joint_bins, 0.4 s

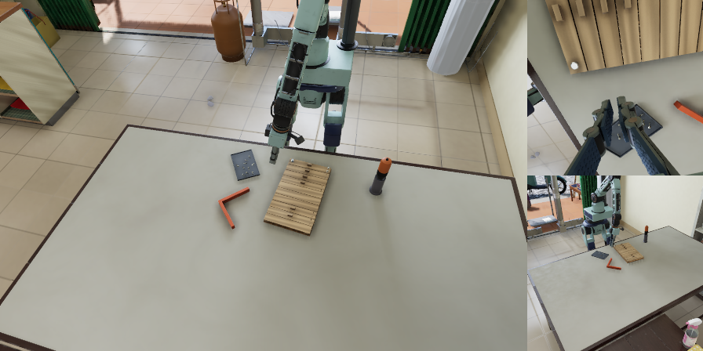R joints -10 42 -17 121 -1 19 90, 432 -87 80, -1 -19 -98, 100 -4 0, 11. Torso joints 408. Base. Camera 1201 130 1025, -57 -20 -80, -23 97 -8

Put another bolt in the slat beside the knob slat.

123 160 90 90 133 165 178 20 129 128 128 128
